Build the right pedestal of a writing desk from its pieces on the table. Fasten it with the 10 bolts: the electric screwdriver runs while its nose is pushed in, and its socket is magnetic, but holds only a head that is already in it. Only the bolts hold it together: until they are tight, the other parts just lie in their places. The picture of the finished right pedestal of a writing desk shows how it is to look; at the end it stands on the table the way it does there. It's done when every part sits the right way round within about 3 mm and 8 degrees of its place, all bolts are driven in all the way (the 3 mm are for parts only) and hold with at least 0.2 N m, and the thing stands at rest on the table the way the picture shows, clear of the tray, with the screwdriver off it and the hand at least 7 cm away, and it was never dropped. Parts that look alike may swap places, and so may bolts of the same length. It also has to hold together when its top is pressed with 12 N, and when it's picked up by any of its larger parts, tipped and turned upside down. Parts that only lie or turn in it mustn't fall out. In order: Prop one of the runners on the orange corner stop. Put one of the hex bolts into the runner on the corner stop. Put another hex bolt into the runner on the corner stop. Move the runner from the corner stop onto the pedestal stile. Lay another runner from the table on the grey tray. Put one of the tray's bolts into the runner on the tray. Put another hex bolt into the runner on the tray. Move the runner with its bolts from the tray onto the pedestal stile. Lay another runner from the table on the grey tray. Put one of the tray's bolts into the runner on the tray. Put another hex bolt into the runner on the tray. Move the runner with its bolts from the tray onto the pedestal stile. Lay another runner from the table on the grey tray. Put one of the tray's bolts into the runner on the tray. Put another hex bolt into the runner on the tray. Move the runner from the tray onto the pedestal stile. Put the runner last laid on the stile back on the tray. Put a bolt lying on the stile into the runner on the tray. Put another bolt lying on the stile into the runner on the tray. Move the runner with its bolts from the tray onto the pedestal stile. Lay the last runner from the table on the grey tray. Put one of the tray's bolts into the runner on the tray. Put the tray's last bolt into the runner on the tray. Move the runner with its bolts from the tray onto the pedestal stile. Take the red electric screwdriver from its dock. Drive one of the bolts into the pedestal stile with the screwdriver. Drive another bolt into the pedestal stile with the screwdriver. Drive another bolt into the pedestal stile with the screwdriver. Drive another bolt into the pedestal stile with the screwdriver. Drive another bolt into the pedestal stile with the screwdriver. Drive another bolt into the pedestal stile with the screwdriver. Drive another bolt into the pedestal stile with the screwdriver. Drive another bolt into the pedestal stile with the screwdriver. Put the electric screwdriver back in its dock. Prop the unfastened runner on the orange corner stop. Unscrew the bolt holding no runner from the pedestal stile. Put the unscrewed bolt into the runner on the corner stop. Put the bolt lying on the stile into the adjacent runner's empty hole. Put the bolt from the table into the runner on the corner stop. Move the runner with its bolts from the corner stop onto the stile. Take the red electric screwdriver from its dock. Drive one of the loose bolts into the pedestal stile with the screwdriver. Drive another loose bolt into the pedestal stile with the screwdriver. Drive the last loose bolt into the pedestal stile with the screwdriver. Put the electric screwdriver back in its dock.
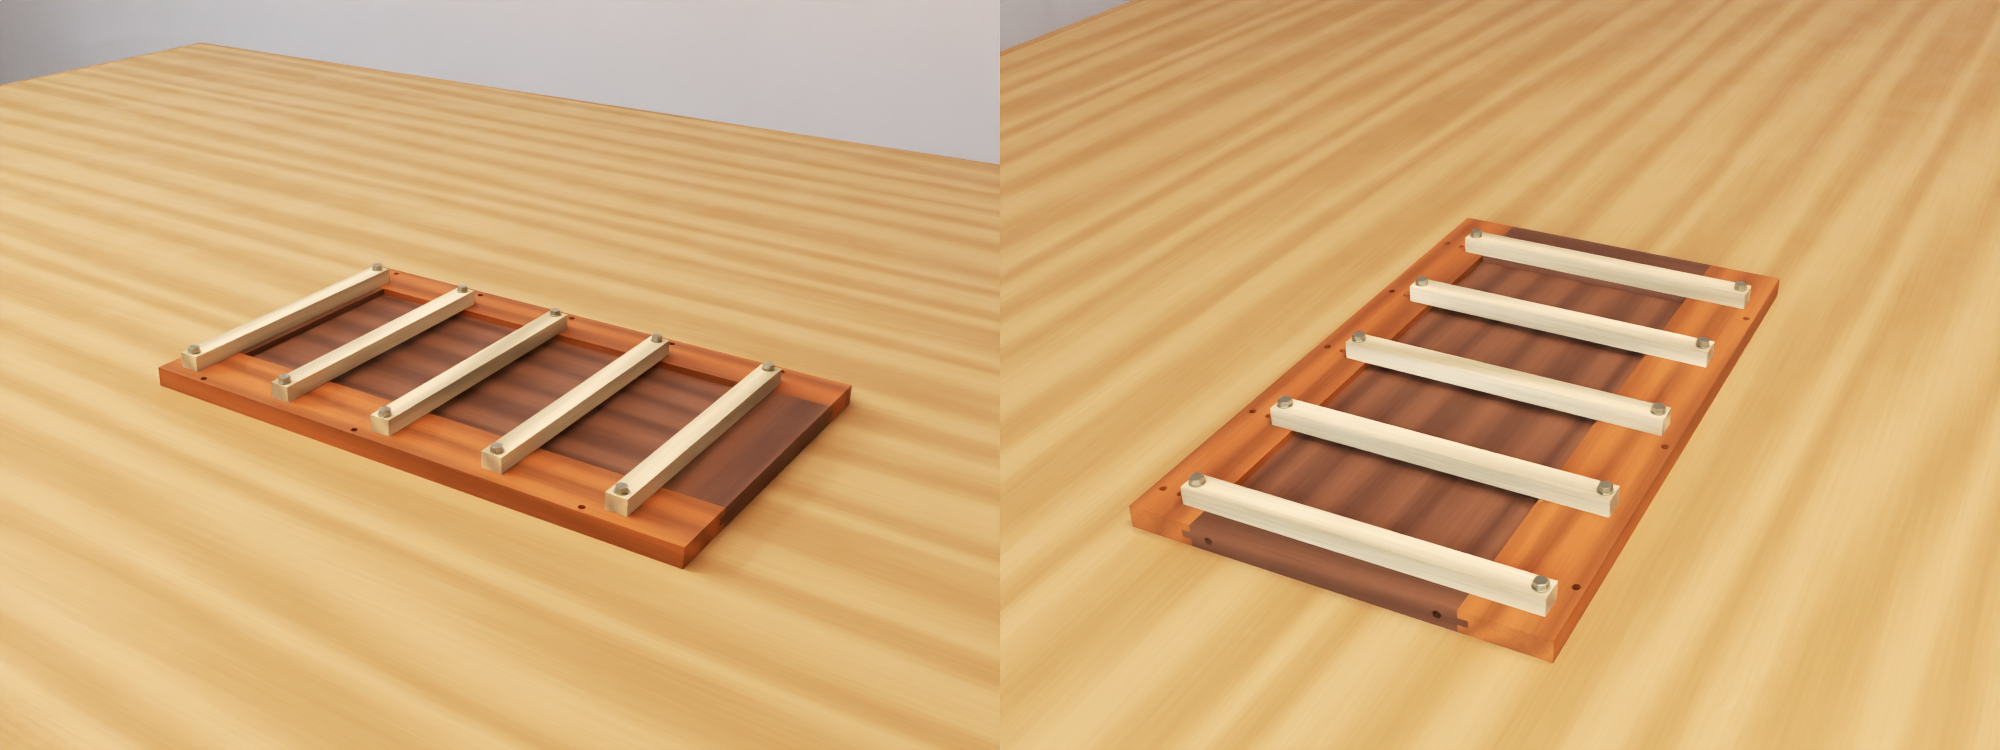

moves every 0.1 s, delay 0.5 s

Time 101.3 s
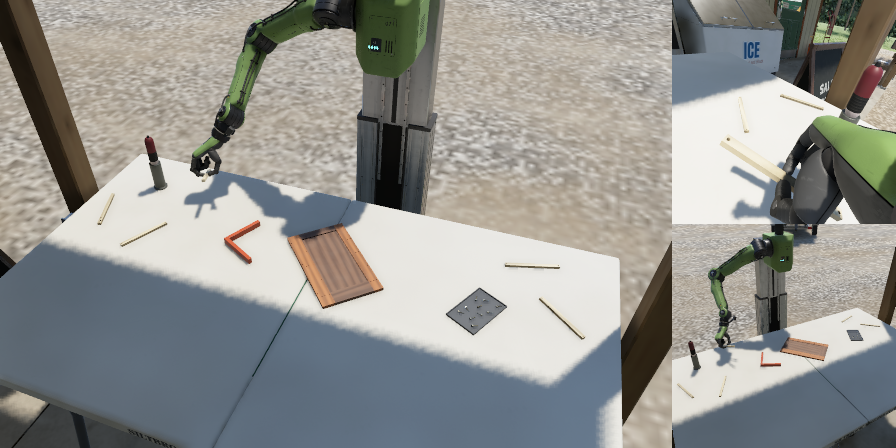C540 R394773637507590456400504493001t518535606i518557608m506544564r490542557e442681710

R505501496487507489500
R505501497487507489500
R505501497488508489500
R506501497489508488500
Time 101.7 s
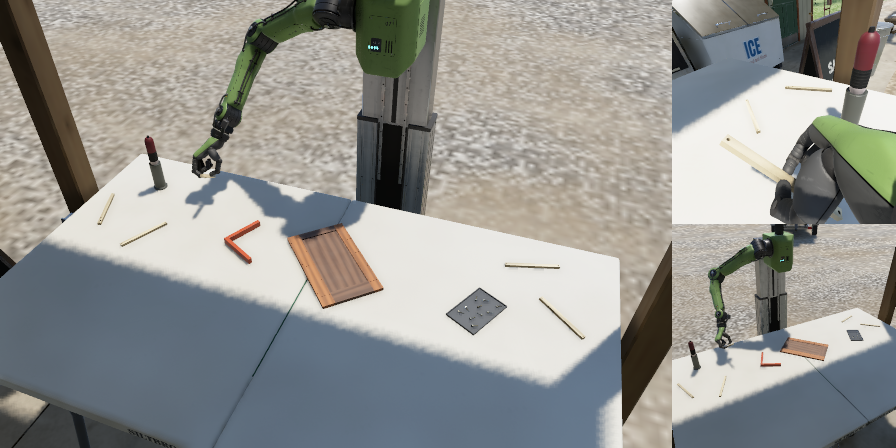C540 R396773635517576437402519497000t518535606i518557608m506544564r490542557e444683710

R506501498489507489500
R505500498490506490500
R504500498493505492500
R503501499495504494500
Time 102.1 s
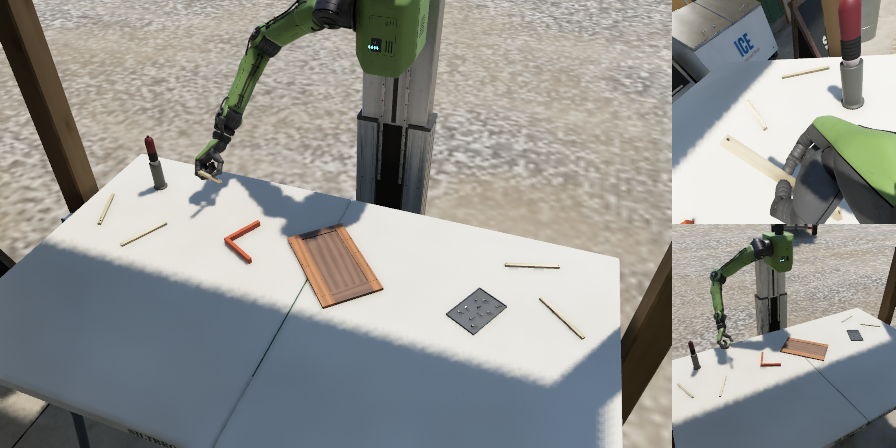C540 R398773633521558421407536501000t518535606i518557608m506544564r490542557e447687710

Rt500503498
hold
hold
hold
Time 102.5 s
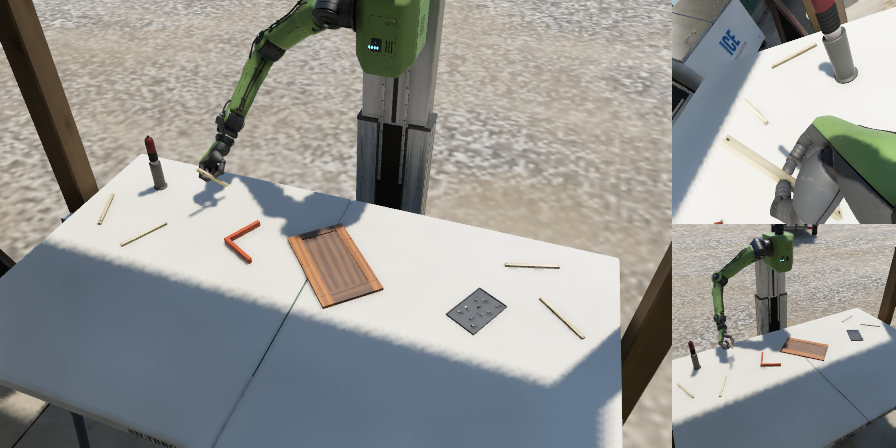C540 R401773632520542412414551504000t518535606i518557608m506544564r490542557e450690710

hold
hold
hold
hold
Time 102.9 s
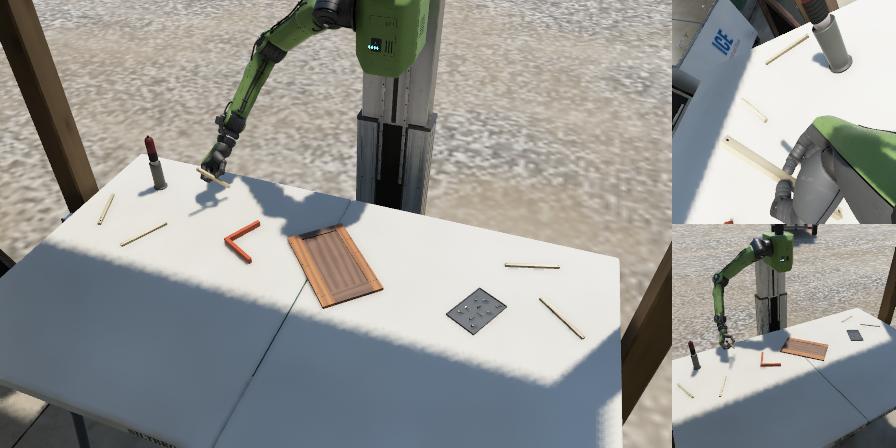C540 R401773632520538410416554505001t518535606i519557607m506544564r490542557e450690710

hold
hold
hold
hold
hold
Rt500503499
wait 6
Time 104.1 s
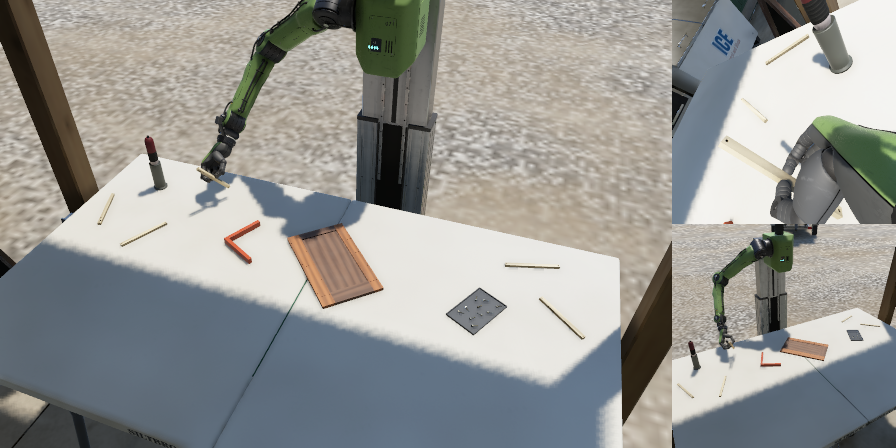C540 R401773632520538410416554505001t518535606i519557607m506544564r490542557e450690710

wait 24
Rt501503499
hold
hold
Rt501504499
hold
hold
Rt500504498
